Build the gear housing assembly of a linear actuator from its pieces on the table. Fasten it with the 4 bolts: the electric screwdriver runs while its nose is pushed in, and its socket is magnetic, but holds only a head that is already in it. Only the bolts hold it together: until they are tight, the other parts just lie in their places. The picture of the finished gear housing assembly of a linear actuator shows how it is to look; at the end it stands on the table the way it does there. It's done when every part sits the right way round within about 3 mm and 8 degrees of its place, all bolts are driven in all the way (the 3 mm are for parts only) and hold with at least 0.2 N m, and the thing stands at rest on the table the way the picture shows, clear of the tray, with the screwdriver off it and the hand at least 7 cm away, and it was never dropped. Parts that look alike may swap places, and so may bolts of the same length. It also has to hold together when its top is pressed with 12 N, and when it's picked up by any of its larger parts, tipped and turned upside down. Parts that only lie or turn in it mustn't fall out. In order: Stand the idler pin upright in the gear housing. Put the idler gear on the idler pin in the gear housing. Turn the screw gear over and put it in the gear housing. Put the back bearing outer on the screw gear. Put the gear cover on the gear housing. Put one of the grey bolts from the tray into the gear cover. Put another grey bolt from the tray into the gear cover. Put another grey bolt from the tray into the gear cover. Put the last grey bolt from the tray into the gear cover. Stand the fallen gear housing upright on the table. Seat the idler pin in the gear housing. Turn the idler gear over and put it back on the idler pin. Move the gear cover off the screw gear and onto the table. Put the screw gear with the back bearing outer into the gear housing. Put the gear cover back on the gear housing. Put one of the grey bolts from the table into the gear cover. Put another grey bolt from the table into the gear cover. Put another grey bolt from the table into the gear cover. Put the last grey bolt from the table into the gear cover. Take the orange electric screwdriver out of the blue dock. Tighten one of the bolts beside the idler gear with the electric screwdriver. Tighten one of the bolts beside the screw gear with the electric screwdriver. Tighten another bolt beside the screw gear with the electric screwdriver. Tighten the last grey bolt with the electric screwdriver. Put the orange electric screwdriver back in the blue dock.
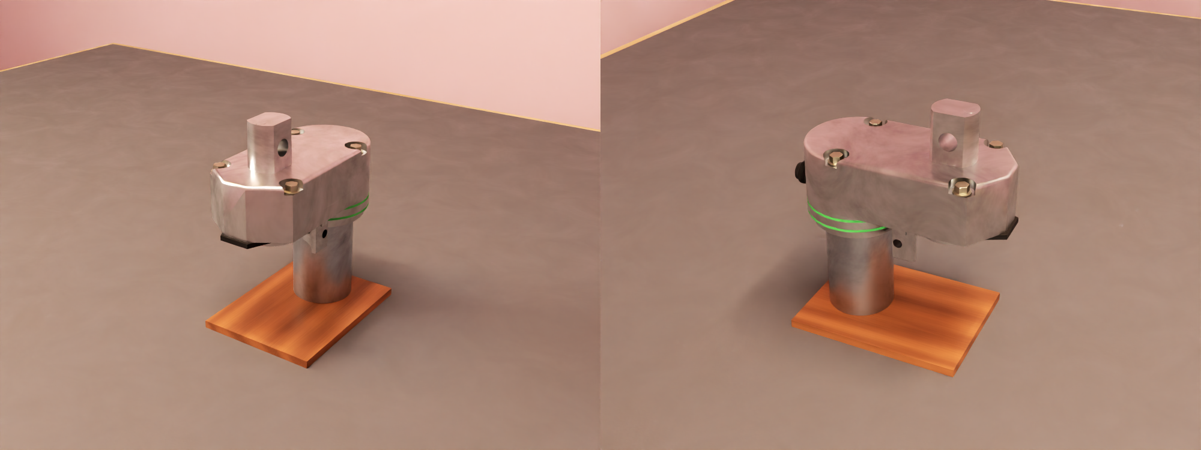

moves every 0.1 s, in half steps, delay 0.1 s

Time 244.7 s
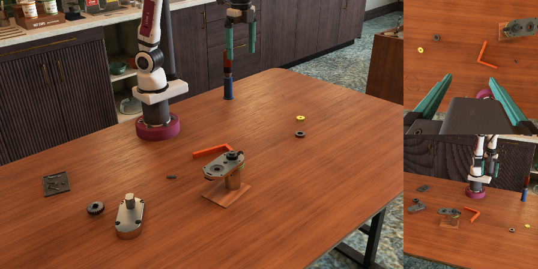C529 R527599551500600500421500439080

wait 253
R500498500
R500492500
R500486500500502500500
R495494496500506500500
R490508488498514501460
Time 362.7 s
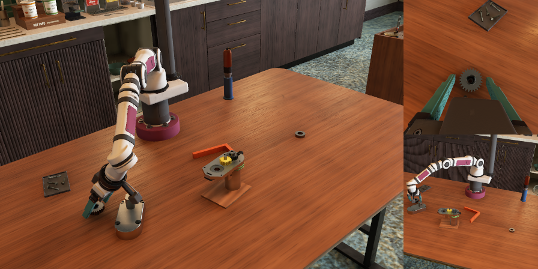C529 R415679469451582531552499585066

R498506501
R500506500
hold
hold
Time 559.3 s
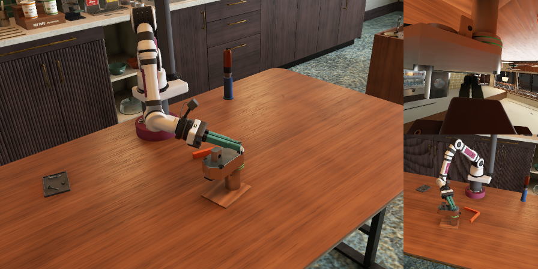C529 R520646488594530482519499598004

R500502500
R500504500
R500506500
R500504500
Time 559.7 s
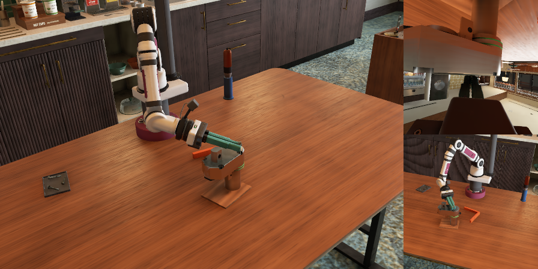C529 R520646488594530482519499598004

R498504501
hold
hold
hold
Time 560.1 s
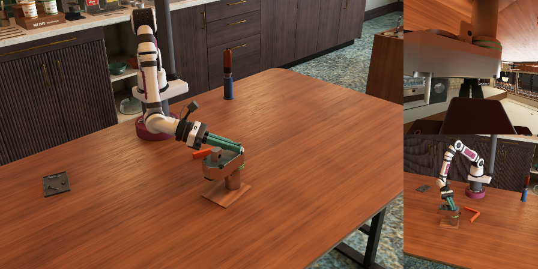C529 R520647488594530482519499598004

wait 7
R500500500500500500514
R500500500500500500510
hold
hold
R498496501
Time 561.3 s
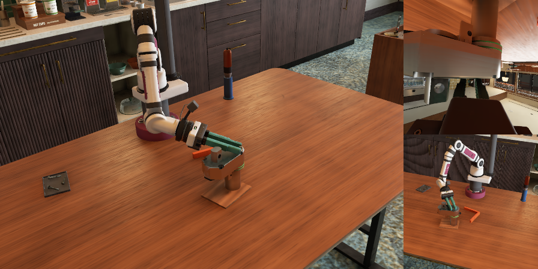C529 R520647488594530482519499598018

R494486501
R489480502
R489478502
R492484503
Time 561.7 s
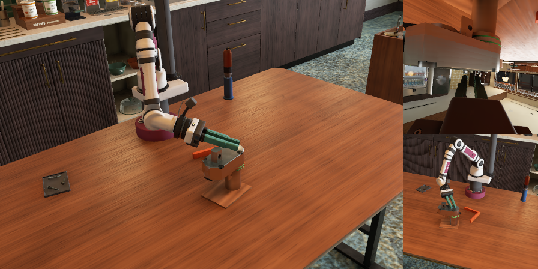C529 R518644489593530482520499598014

R496490500
hold
R500500500
hold
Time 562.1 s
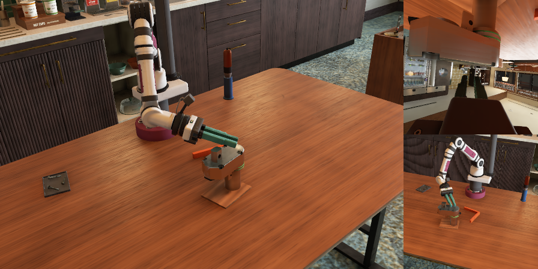C529 R517643489594530482519499598014

hold
hold
hold
hold
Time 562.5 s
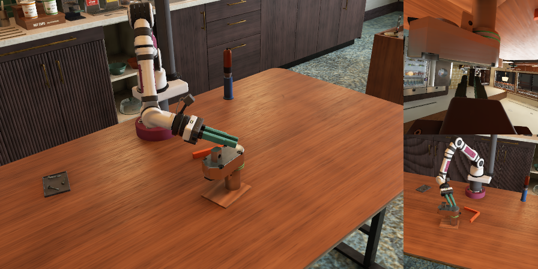C529 R517643489594530482519499598014

hold
hold
hold
hold
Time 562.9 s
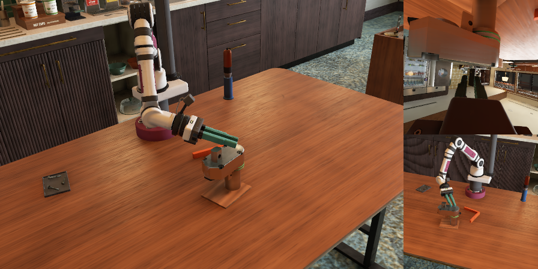C529 R517643489594530482519499598014

hold
hold
hold
hold
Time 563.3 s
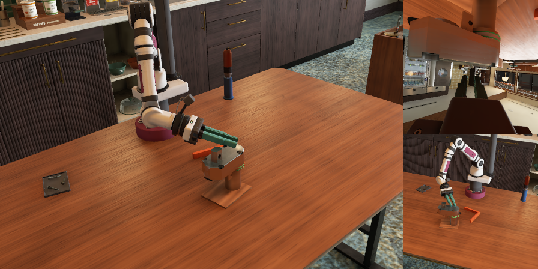C529 R517643489594530482519499598014

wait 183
R500498500
R500490500
R497484499500500500496
R488480500502502503500
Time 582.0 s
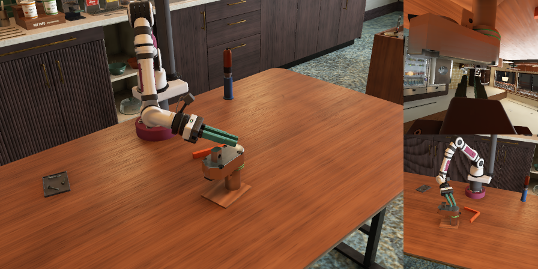C529 R517641489594530482519499598014

R477480500503506508500
R452478502504512514500
R429476504506516520500
R412476506509520525500
